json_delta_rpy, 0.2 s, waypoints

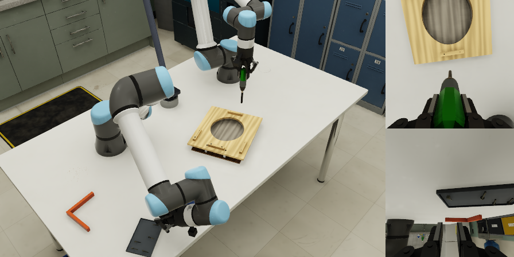R 592 -544 70, -77 -29 -57, 35 -94 0, 20. L 349 189 253, 1 -1 -100, -97 -25 -1, 30. Camera 1286 -1002 1202, -56 51 -65, 69 72 -3

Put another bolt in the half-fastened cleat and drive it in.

{"right": {"position": {"x": -0.1, "y": 0.0, "z": 0.1}, "rotation": {"roll": 0.0, "pitch": -0.1, "yaw": 0.1}}, "left": {"position": {"x": 0.1, "y": -2.2, "z": 1.6}, "rotation": {"roll": -0.2, "pitch": 0.1, "yaw": 0.0}, "grip": 0.22}}
